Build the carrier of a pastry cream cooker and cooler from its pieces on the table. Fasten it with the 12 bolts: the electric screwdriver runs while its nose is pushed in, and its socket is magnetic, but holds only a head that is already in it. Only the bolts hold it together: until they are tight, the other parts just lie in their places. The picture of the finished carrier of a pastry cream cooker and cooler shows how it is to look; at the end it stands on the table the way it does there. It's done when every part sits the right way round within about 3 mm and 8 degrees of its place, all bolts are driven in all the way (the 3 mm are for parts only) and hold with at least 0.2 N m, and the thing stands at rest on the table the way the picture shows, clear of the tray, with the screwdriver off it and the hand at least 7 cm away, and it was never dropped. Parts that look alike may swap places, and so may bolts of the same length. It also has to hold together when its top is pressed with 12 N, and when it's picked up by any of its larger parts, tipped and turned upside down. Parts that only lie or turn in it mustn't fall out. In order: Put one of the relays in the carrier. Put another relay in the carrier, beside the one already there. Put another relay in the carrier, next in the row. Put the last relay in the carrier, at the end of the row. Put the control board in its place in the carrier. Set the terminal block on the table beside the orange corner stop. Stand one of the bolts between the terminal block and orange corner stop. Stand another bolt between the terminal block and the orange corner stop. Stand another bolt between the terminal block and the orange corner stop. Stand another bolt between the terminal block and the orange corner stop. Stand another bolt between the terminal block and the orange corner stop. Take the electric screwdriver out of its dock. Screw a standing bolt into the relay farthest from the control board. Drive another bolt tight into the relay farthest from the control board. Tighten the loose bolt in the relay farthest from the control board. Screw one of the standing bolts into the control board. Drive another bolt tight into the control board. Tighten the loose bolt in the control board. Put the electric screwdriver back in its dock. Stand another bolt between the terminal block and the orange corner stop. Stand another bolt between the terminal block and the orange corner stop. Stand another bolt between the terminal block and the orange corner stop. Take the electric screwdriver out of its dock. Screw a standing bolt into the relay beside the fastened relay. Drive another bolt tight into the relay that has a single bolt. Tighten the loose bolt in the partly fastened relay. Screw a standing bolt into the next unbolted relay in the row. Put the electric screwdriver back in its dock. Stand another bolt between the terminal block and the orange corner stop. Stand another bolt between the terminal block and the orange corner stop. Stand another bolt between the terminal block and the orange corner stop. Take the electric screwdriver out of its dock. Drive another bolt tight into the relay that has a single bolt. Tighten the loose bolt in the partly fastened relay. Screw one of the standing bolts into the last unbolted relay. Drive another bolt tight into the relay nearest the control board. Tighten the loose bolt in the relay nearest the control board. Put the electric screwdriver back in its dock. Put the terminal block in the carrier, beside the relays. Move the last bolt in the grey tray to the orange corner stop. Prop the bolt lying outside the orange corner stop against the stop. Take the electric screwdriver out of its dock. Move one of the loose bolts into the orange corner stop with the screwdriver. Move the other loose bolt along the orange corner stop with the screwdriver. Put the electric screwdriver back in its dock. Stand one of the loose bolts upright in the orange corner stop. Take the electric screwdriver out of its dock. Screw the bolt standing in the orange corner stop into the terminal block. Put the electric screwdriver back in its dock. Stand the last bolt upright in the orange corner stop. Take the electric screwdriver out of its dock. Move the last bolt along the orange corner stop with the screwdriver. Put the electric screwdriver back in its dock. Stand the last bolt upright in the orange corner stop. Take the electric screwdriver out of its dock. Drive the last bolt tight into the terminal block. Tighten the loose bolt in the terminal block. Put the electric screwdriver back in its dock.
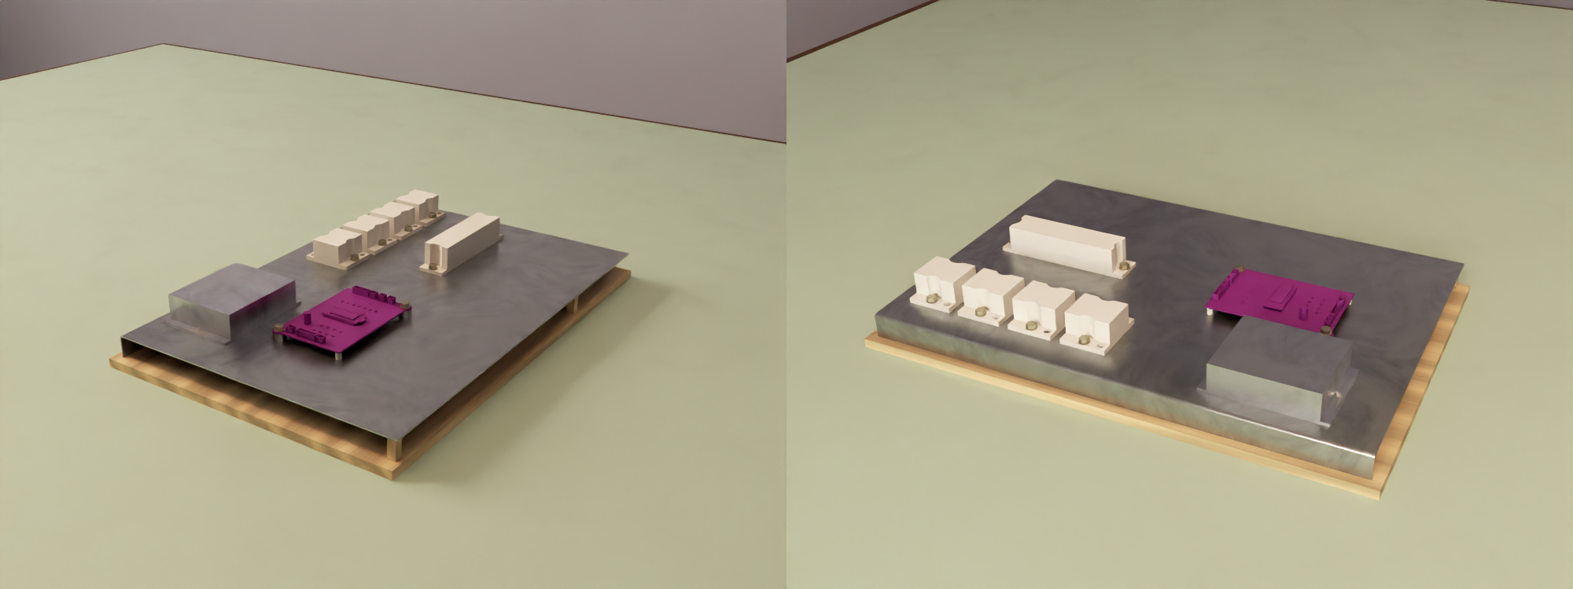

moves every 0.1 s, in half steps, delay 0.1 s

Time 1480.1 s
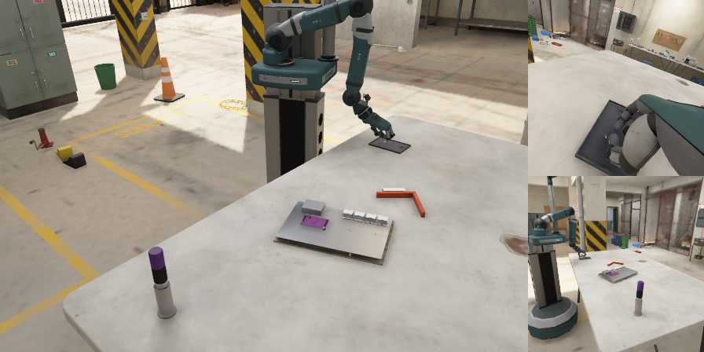C527 R623691692527592527570501429002t517535607i518559608m506544574e588555694

R503518503
R501518502
R498516501
R498510501
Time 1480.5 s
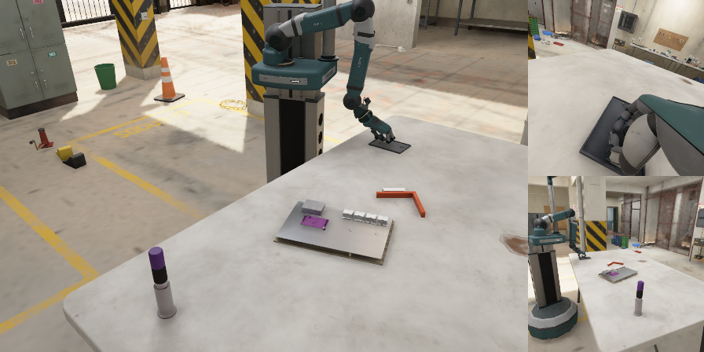C527 R623695692527592528571501429002t517535607i518559608m506544574e590559695

hold
R500502500
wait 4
Rt501500500
Ri500501499
hold
hold
hold
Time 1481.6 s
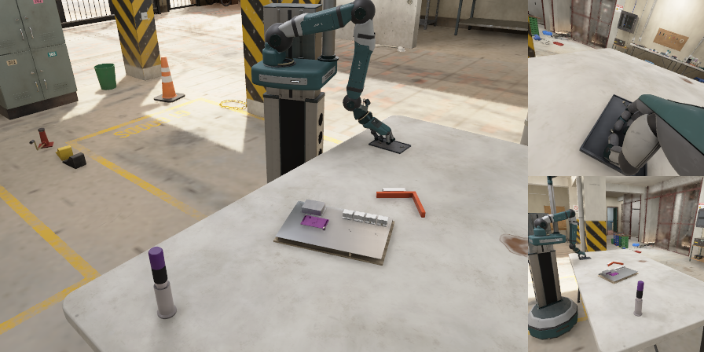C527 R623696692527592528570501429002t518535606i518559608m506544575e591560694

Ri500500501
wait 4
Ri500499500
hold
hold
Rt499504500i500495500
hold
Ri501495500
Rt500502500i501495500
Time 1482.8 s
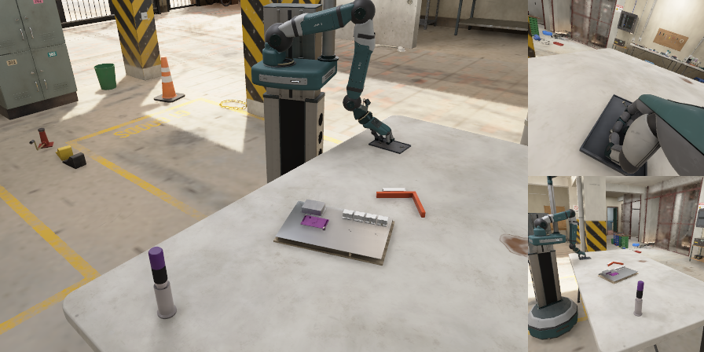C527 R623696692527592528570501429000t517538606i519555608m506544574e591560694

hold
Rt500503500
Rt500504500
R501498502t500501499i500498498m500500499
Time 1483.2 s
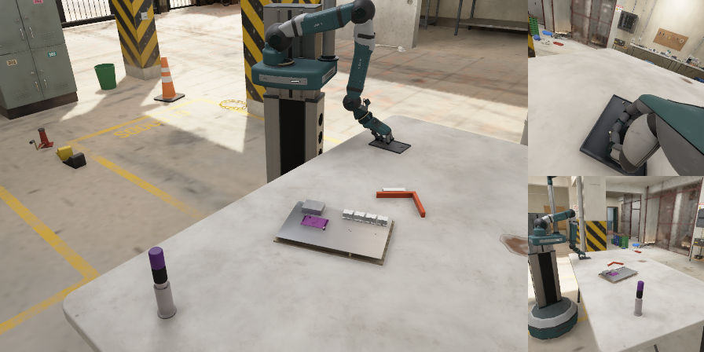C527 R623696692527592528570501429000t517539607i519552609m506544574e591560694

R503496501i500497498m500500497
R502492499
R500488500m500500497
R498484501m500500497
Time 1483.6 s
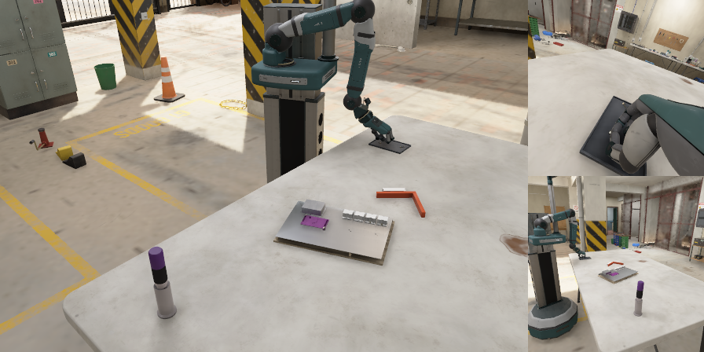C527 R623694692527592528570501429000t517539606i519551608m506544572e590559695

R500478500m500500497
R500478500
R498482501
R500490500
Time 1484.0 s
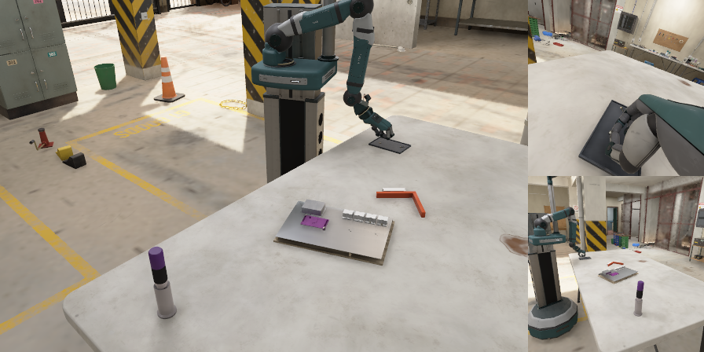C527 R623690692527592528570501429000t517538606i519551608m507544569e589554695

hold
hold
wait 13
R501494493499502498500
R508482471501508497500
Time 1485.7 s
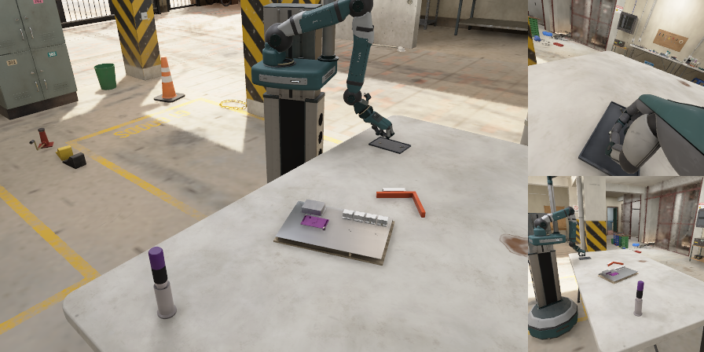C527 R623689692528592527570500429000t517538606i519551608m507544569e588554695

R510472446501514497500
R514470423503520497500
R512472407503524497500
R506480398501524497500
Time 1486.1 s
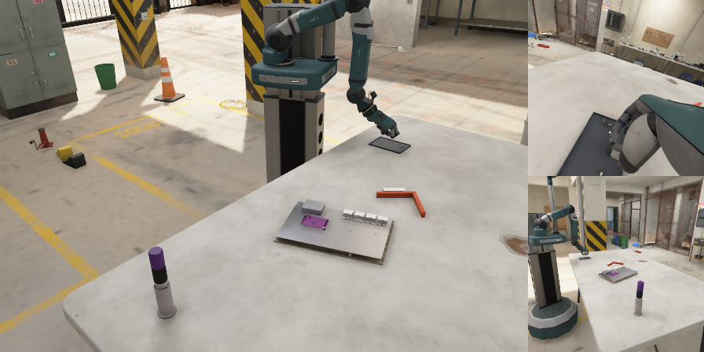C527 R627683676533591525559500419000t517538606i519551608m507544569e583549687

R501490396501524497500
R496496396501524497500
R491500393501524497500
R487502393500524496500t500502499
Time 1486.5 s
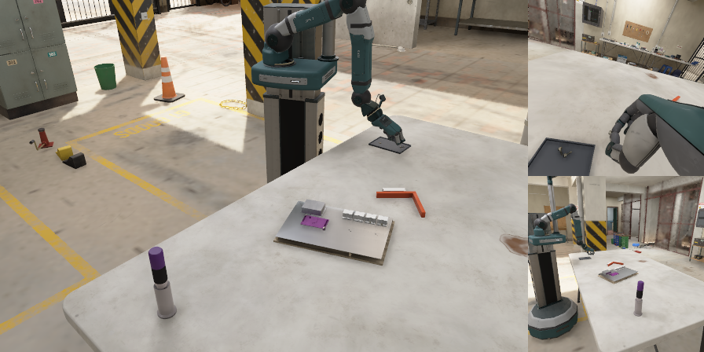C527 R627682654539590520544500410000t517538606i519551608m507544569e577549677

R485504396500522496500
R484502397499522498500
R479500396501522497500
R477498397500522496500
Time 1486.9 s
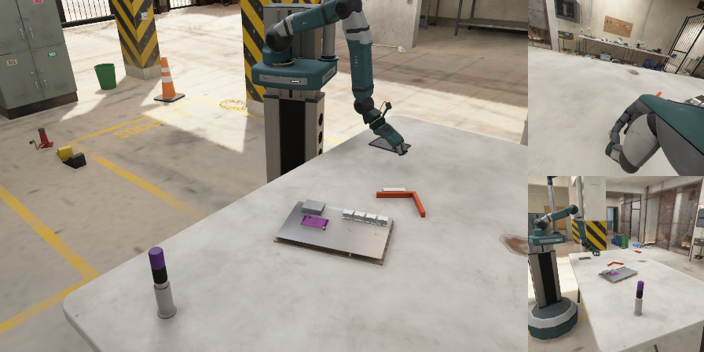C527 R625682634544589514530500405000t517539606i519551608m507544569e573551669

R475498398498520496500
R472500399499520498500
R467502399499520498500
R464504400498520496500
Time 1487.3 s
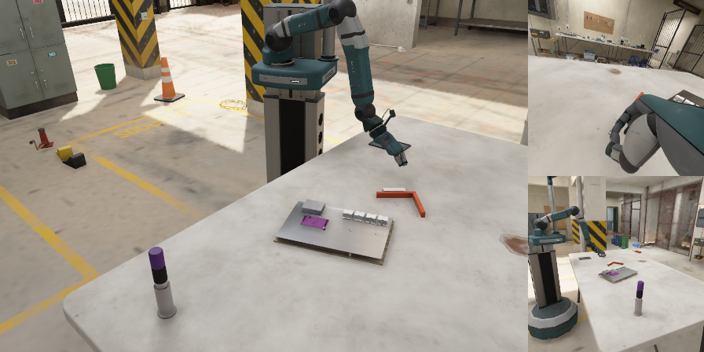C527 R620682612548588508515500401000t517539606i519551608m507544569e567555661

R461506404498520496500
R455514410499518498500
R453520418498518496500
R458524429498516496500
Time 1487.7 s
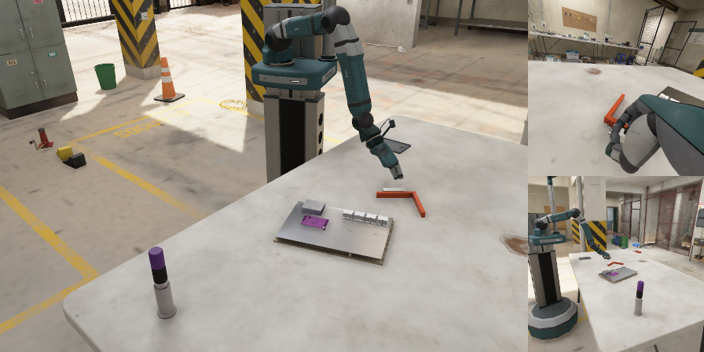C527 R612684592550586501502500400000t517539606i519551608m507544569e561560653

R469524446499512498500
R482524471
R491522489
hold
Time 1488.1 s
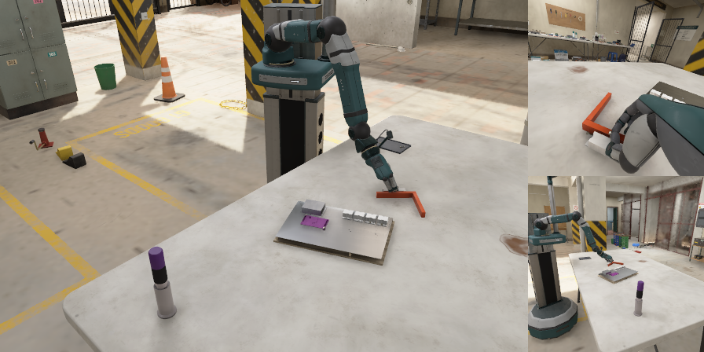C527 R607690583552586497495500400000t517539606i519551608m507544569e557568648

R497502499
hold
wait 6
Rt500502498
hold
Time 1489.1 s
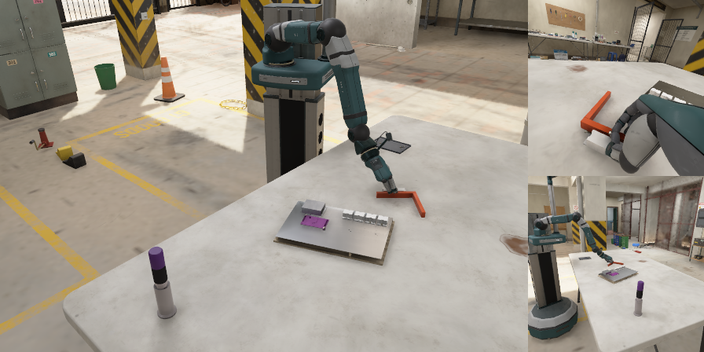C527 R607691583552586497495500400000t517539606i519551608m507544569e557569648

hold
hold
hold
hold
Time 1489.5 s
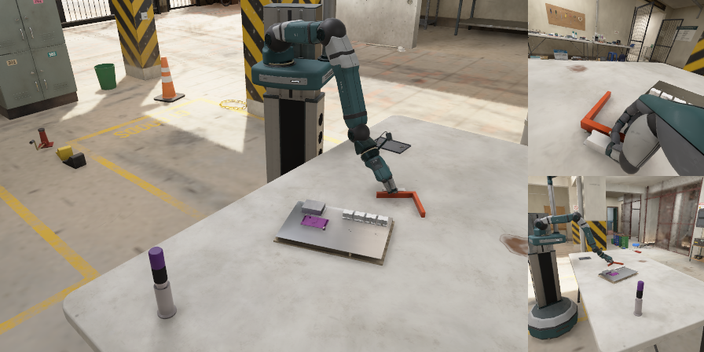C527 R607691583552586497495500400000t517538606i519551608m507544569e557569648

R503502501
hold
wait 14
R500502500
hold
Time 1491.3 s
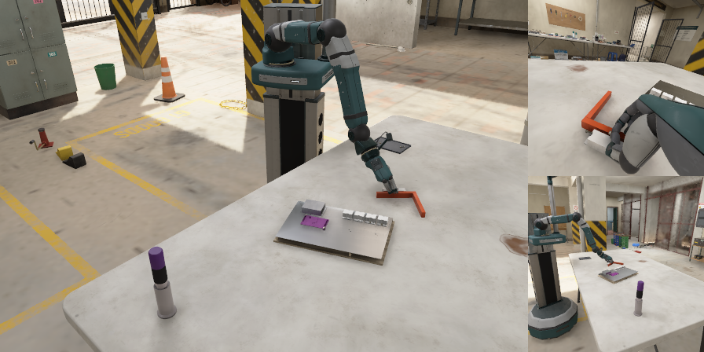C527 R607691583552586497495500400000t517538606i519551608m507544569e557570648

hold
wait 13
Rt500502499i500499499
Rt500501500i500499500
Rt500498500i500502500
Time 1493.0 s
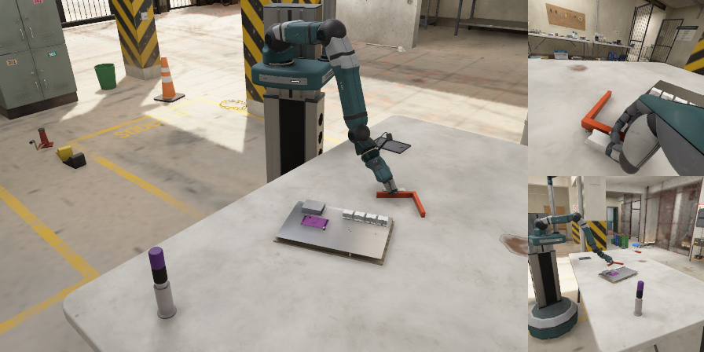C527 R607691583552586497495500400000t517538606i519551608m507544569e557570648

Rt500497500i500503500
Rt500497500
Rt501500500i499505500m500500502
hold
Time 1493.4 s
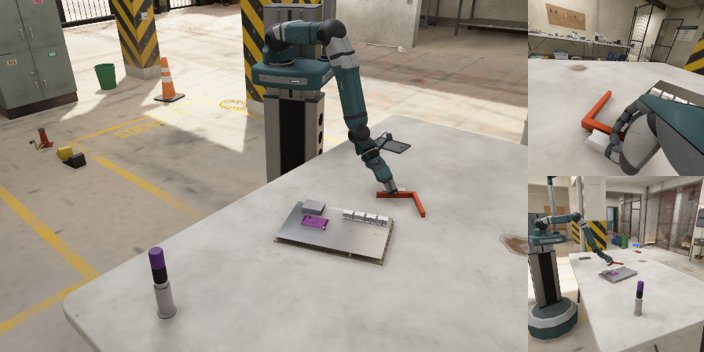C527 R607691583552586497495500400000t517536606i519554608m507544569e557570648

Rm500500502
Ri500501500m500500502
Rm500500502
Rt500494501i500505500m500500502
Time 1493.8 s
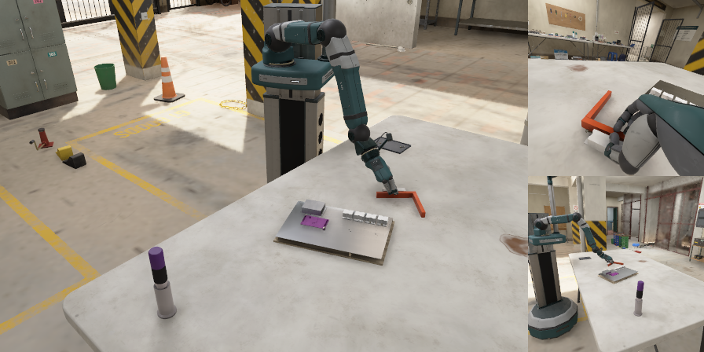C527 R607691583552586497495500400000t518537606i518557608m507544571e557570648

Ri499505500m500500502
Rt500495500
hold
Ri500501500
hold
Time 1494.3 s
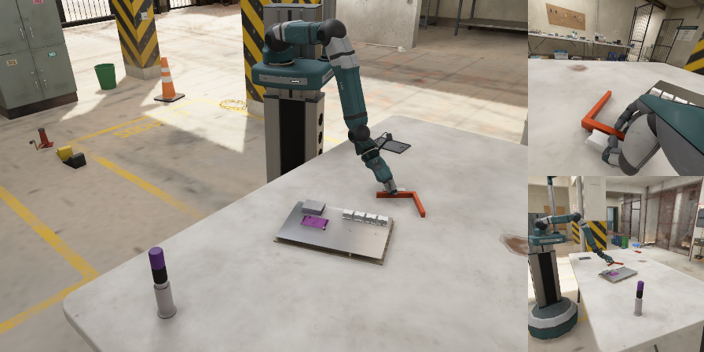C527 R607691583552586497495500400007t518531606i518562608m507544574e557570648

R498496501m500500501
R496486506
R495476515
R493474525
R490480528500498500500
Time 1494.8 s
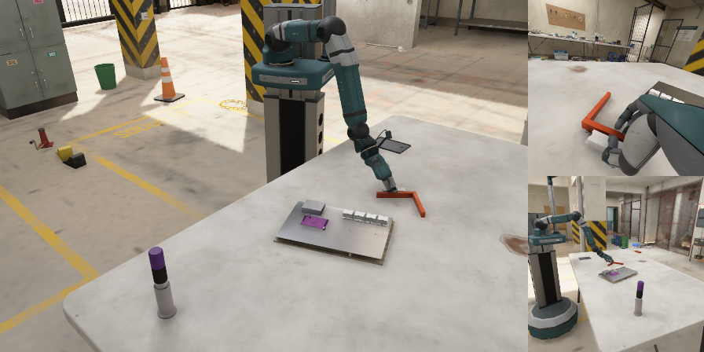C527 R606688585552586497495500400007t518531606i518563608m507544574e557565649

R494488517
hold
hold
hold
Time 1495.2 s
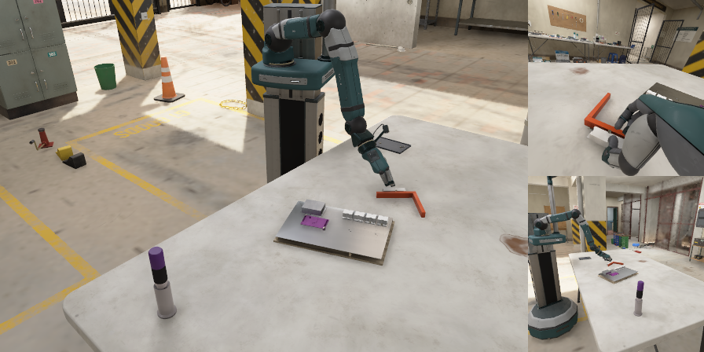C527 R605686588552586497496500400007t518531606i518563608m507544574e556563650

hold
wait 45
R506492509500498500500t500502500i500498499
R516478524501492502500t500507497i501493496m500500498
R529468544500486506500t501514494i502487493m500500497
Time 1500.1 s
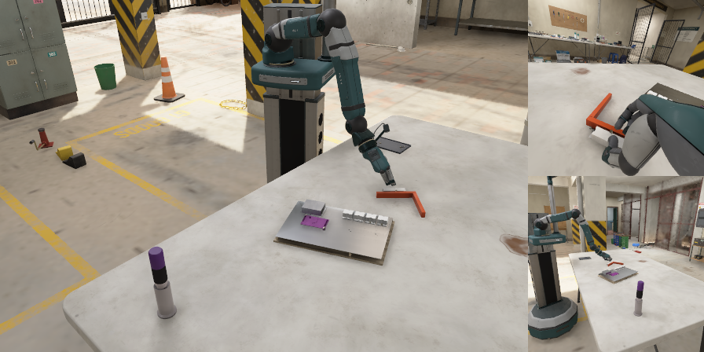C527 R606685589551586498497500400006t518532606i518562608m507544574e557562650

R538466562500482506500t502517491i503484491m500500497
R544476577499480507500t502513494i502489495m500500497
R546488585499478507500t501507497i501494498m500500497
R543496590499476509500t499493503i498506505m499500503
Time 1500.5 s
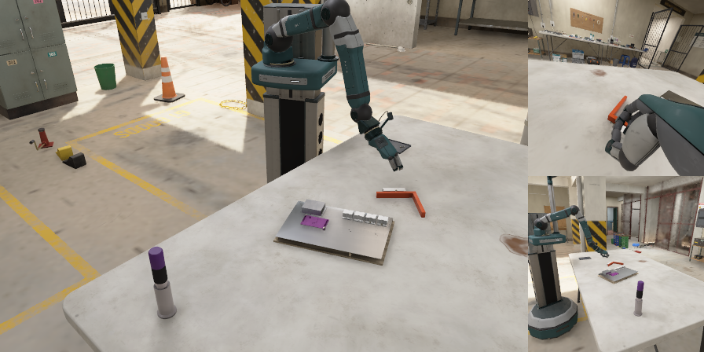C527 R615679606546589505513499401000t519542603i521553604m507544570e562553658

R543500590500476506500t499493503i498506504
R543502595500476506500t499493503
R543500595500476506500i499503501
R538504588499476507500
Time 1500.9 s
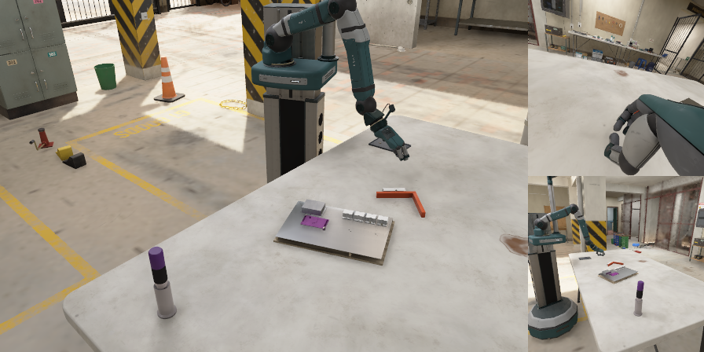C527 R623679626539591512530500405001t518535606i519559608m506544574e569549666

R533514580498478505500
R525520566500482504500
R517520547500488504500
R510514529501492502500
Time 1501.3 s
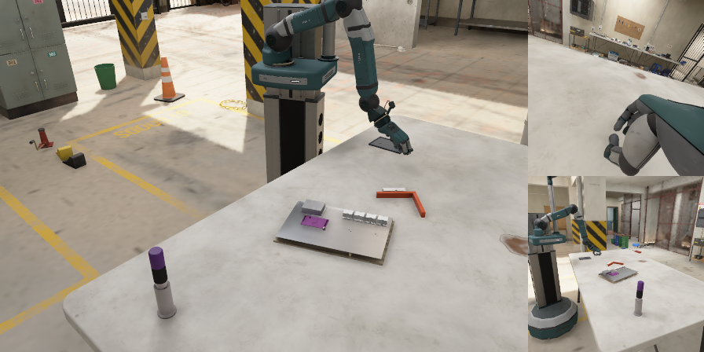C527 R628683639534593516543500410002t517535606i518559608m506544574e574551671

hold
hold
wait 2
R500500500500500500500
hold
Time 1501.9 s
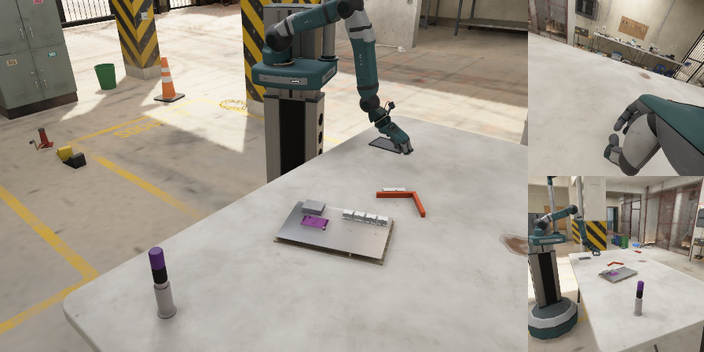C527 R629683641533593517544500410002t517535606i518559608m506544574e575551672

hold
B495500500
B484500500
B470500500
B458500500
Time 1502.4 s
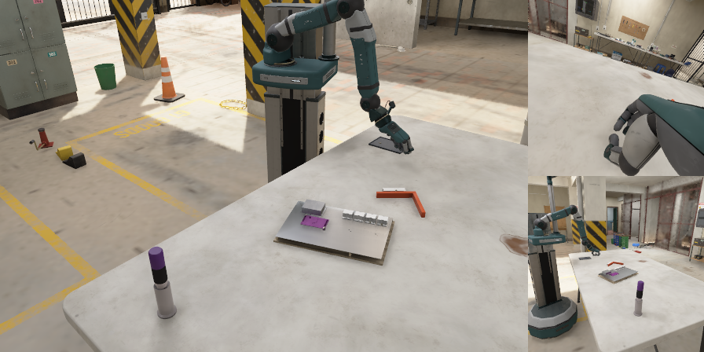C527 R630683645533593517544500410002t517535606i518559608m506544574e576551675

B448500500
B442500500
B440500500
B441500500
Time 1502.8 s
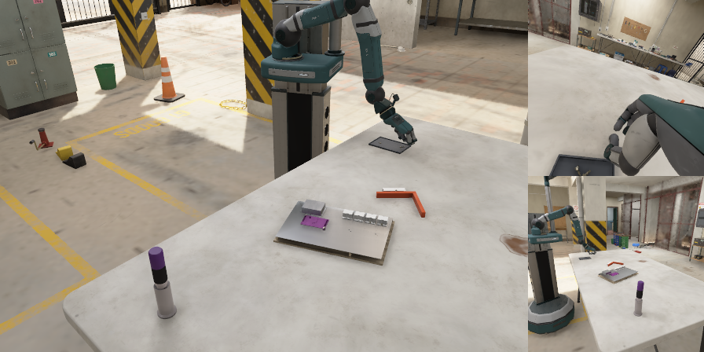C527 R641683669533593517544500410002t517535606i518559608m506544574e588551700

B447500500
B455500500
B467500500
B481500500
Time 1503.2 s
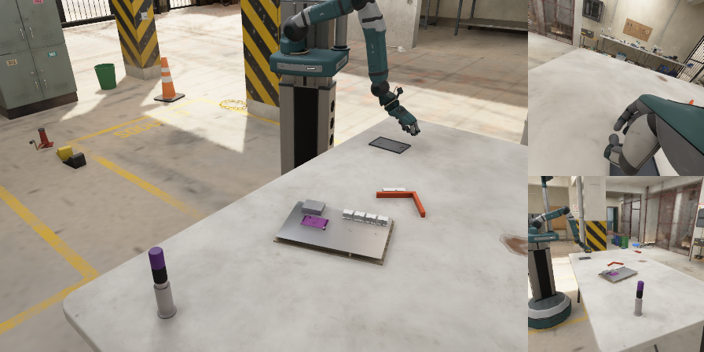C527 R650683687533593516544500410002t517535606i518559608m506544574e596551718

R498500496 B492500497
R491500489500502500500 B495500484
R477500475500508500500 B493500467
R463498464500512500500 B490500456
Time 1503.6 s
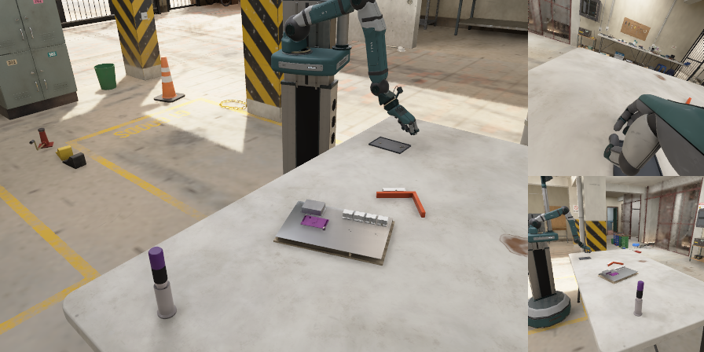C527 R646683685534593515540500408002t517535606i518559608m506544574e595551719

R466498470500510500500 B490500458
R487500488 B493500472
R517500514500496500500
R536500530500490500500
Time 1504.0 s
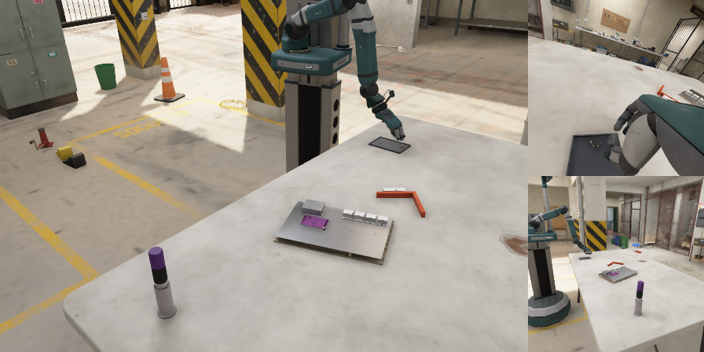C527 R634683675536593510526500404002t517535606i518559608m506544574e587551715

R536500530500490500500
R523500519500494500500
R510500510500496500500
hold
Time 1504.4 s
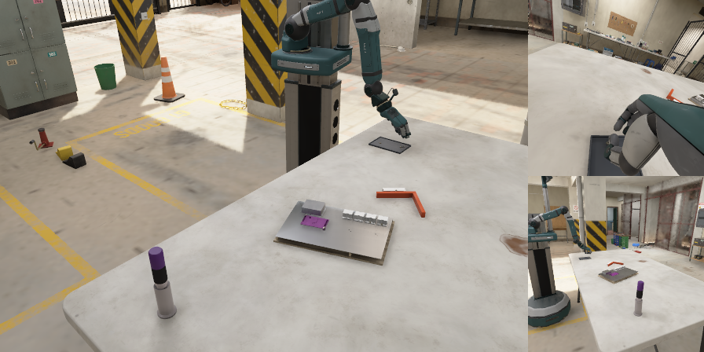C527 R639683679535593512532500405002t517535606i518559608m506544574e590551717

hold
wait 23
R497500499
R487510498499498503500
R476520498499498505500
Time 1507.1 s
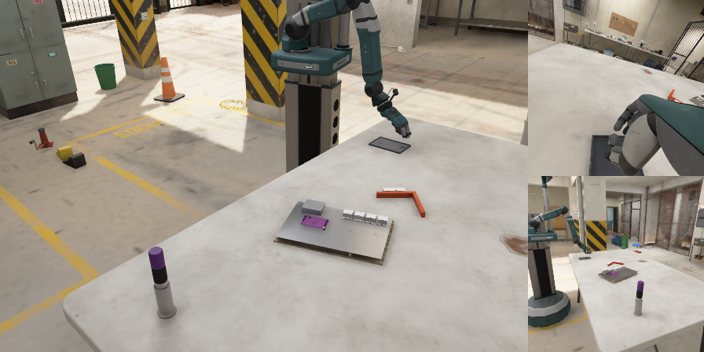C527 R639684679535593512532500405002t517535606i518559608m506544574e590552717

R476526498499498505500
R483524498
R490514499498500501500
hold
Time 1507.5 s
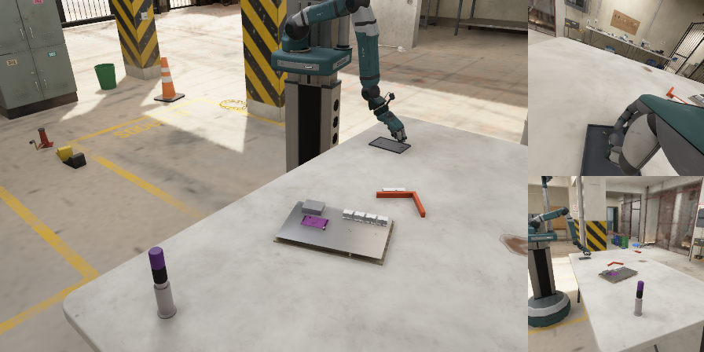C527 R635689679532594511533500406002t517535606i518559608m506544574e590555715

hold
R500500500
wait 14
R500500500
R510502497
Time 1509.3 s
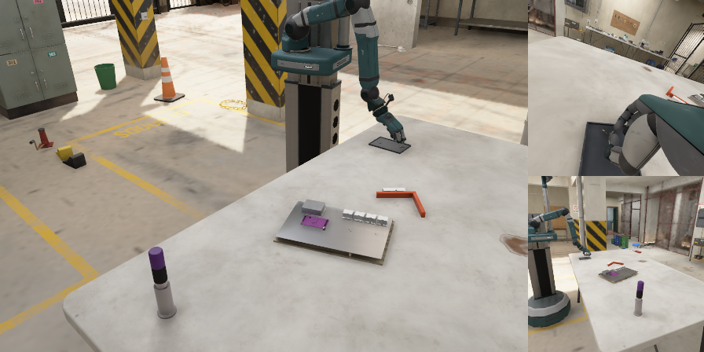C527 R634689679532594511533500406002t517535606i518559608m506544574e590555715

R521506493501502497500
R521512493501504495500
R515518494
R508520498
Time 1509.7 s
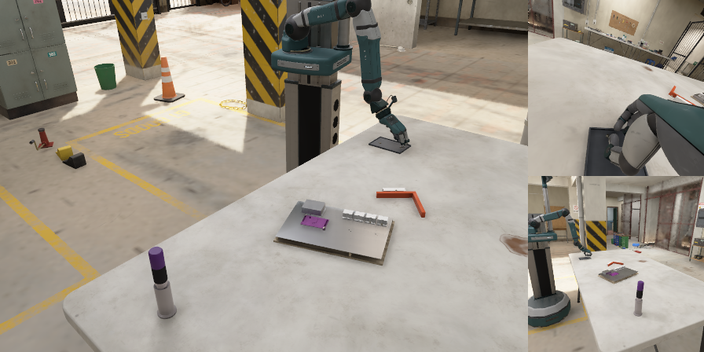C527 R638692677534593512532500405002t517535606i518559608m506544574e591559714

R503518498
R500518500
R500514500
R500508500
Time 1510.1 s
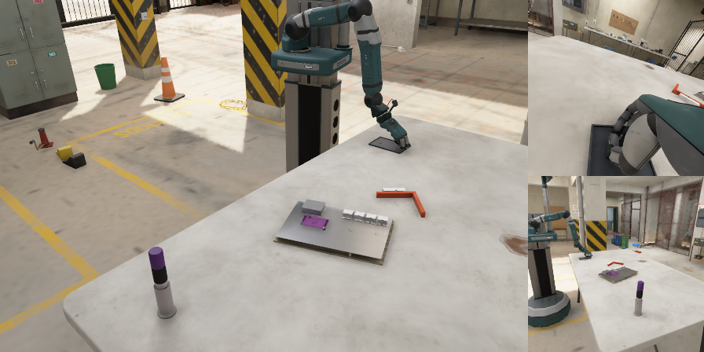C527 R639695677534593512532500405002t517535606i518559608m506544574e592562714

R498504501
hold
hold
hold
hold
Ri499501502
hold
hold
hold
Ri499502501
hold
hold
hold
Ri499502502
hold
hold
Ri499503502
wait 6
Rt500503500i500498501
Rt500505500i500496500
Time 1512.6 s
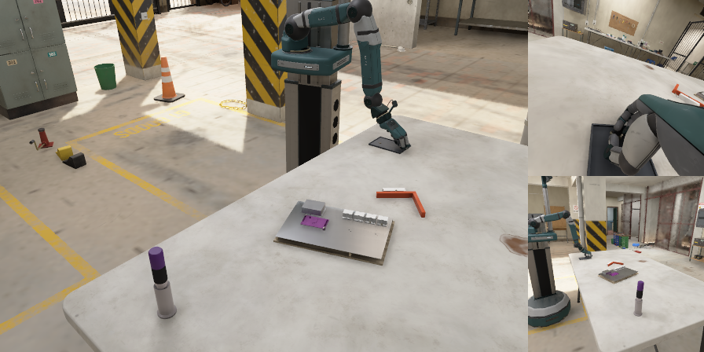C527 R639695677535593511532499405001t517535606i518559608m506544574e592563714

Ri500495500
Ri501495500
Ri500495500
Rt500503500
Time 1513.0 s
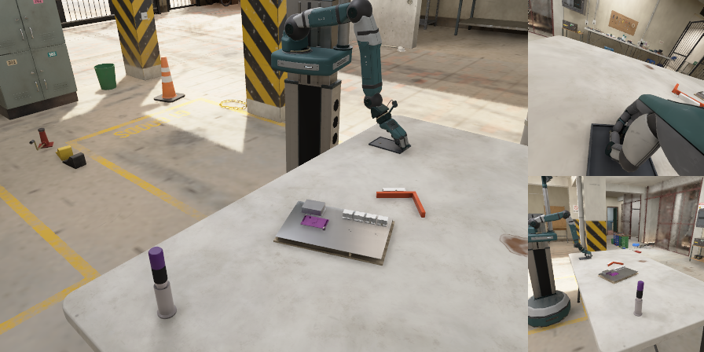C527 R639695677535593511532500405000t518539606i519554608m506544574e592563714

Rt500503500i500497500
Rt500501499i500498499
Rm500500498
R499502503t501502498i501496498m501500497
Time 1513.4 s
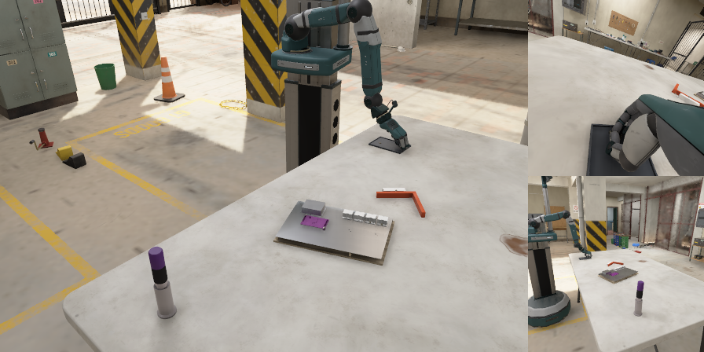C527 R639695677535593511532500405000t517539607i519553609m506544574e592563714

R499500503
R499496503m500500497
R499490503m500500497
R498482501
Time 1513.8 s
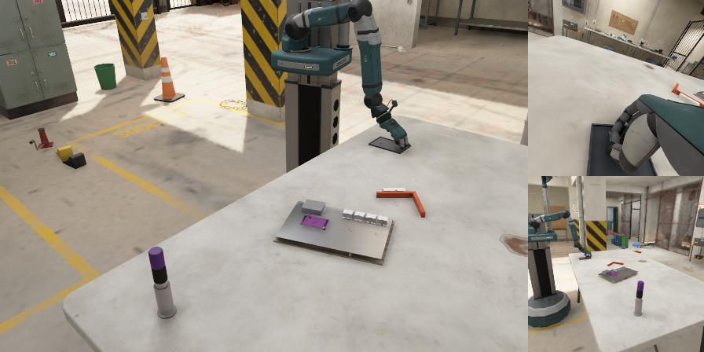C527 R639694677535593512532500405000t518539607i519552608m506544570e592561714

R498478501
R499478498
R500482500
R500488500
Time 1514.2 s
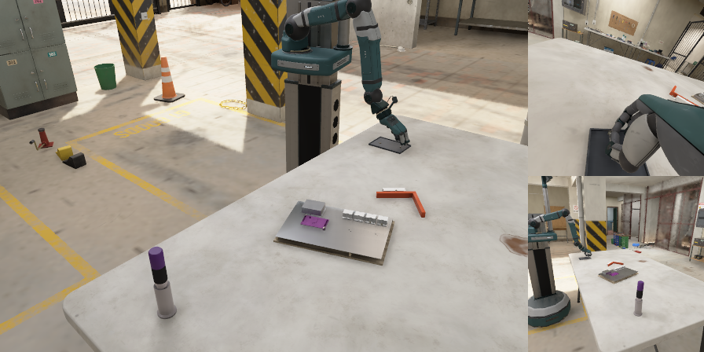C527 R638690677534593511532500405000t518539607i519552608m507544568e591558715

hold
hold
R500500500
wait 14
R490490494502504499500
R471476482501510497500
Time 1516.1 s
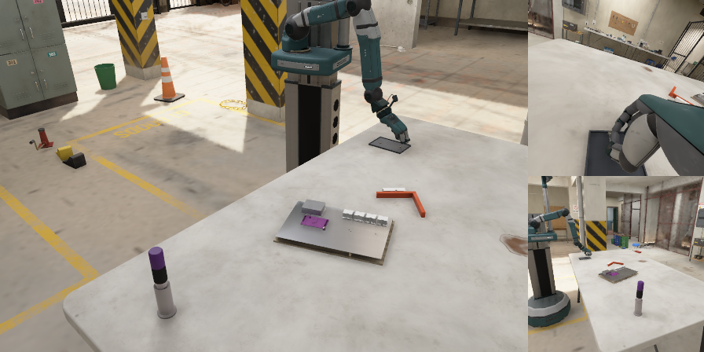C527 R638689677535593511531500405000t518539607i519552608m507544568e591557715

R447468468501518495500
R427466457500524493500
R414474455500526493500
R409486458501526495500
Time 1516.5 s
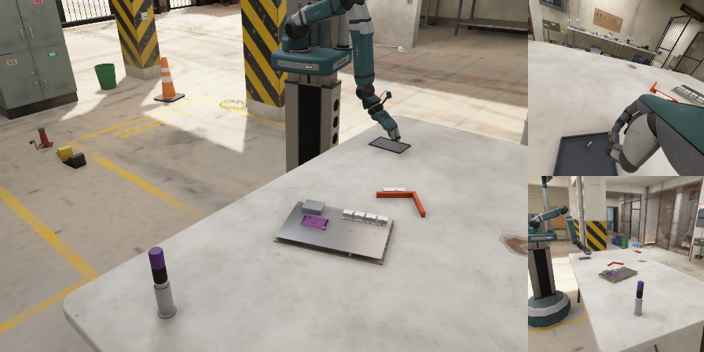C527 R626682669540591507517500401000t518539607i519552608m507544568e584551712

R407496459500526496500
R405500460499528494500
R404500461499528494500
R399500461500528496500
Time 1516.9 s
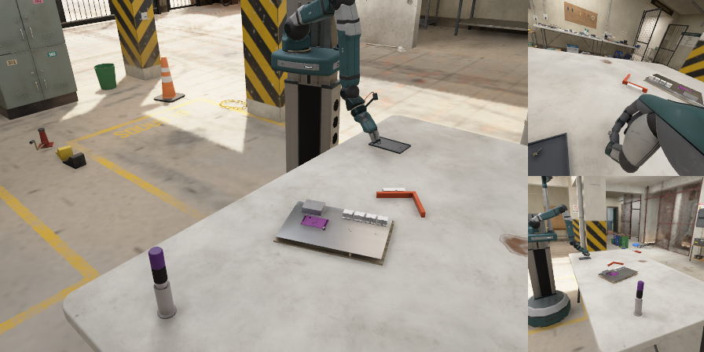C527 R604681660545589497494500400000t518539607i519552608m507544568e571549704

R398500462500528496500
R400500463499528494500
R403500468499528494500
R407496475499526494500
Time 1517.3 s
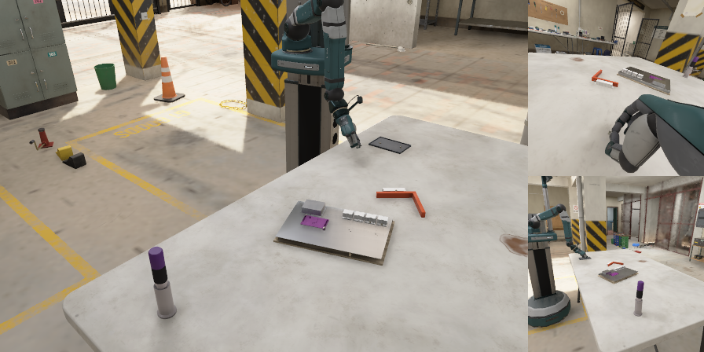C527 R583681651548587487473500404000t518539607i519552608m507544568e559550699

R422494485498522497500
R441494490498516497500
R462496494499510498500
R481498499
